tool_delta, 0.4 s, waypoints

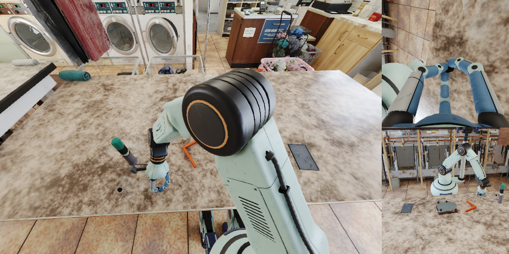R -151 610 131, -12 83 -55, 19 56 81, 7, tips 0 -3 144, 14 6 146, -15 7 146. Base. Camera 639, 0 78 62, 100 0 0

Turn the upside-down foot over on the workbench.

R499499502469499499493t500502500i492499497m509499497 B500500500
